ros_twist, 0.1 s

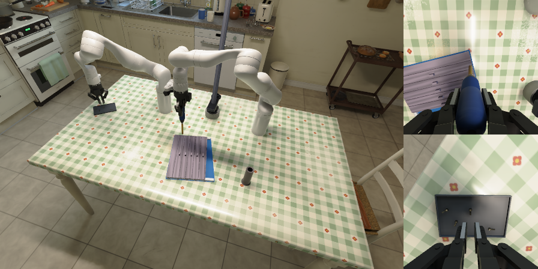R 193 -738 831, 0 0 -100, -65 76 0, 11. L 274 -119 975, -1 0 -100, -100 0 1, 33. Camera 1116 223 1705, -68 -18 -71, -29 96 4

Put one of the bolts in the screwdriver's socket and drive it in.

right_twist: {linear: {x: 0.000, y: 0.000, z: 0.000}, angular: {x: 0.00, y: 0.00, z: 0.00}}
right_gripper: {position: 0.011}
left_twist: {linear: {x: 0.000, y: -0.003, z: -0.013}, angular: {x: 0.00, y: 0.00, z: 0.00}}
left_gripper: {position: 0.000}
